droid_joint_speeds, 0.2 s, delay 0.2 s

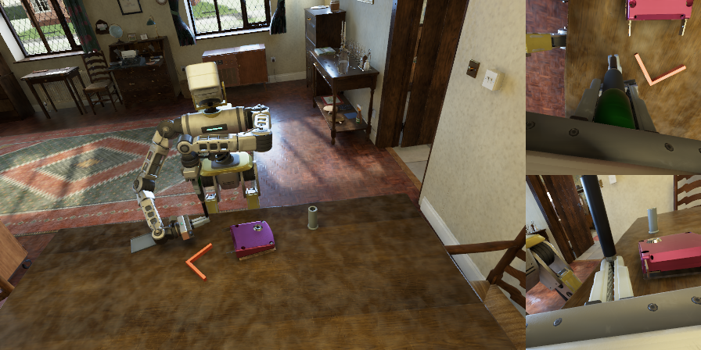R joints 27 36 -48 72 -41 84 -108, 368 -91 102, -29 96 1, 96 29 -1, 5. L joints 96 -1 -83 89 -85 97 -5, 366 -86 277, 0 0 -100, 100 -8 0, 34. Torso joints 424. Base. Camera 1372 162 987, -82 2 -57, 10 99 -11

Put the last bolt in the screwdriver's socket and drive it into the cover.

[0.01, -0.01, 0.00, 0.00, 0.00, -0.01, 0.01, 1.00, 0.00, 0.00, 0.00, 0.00, 0.00, 0.00, 0.00, 0.78, 0.000, 0.000, 0.000, 0.00]
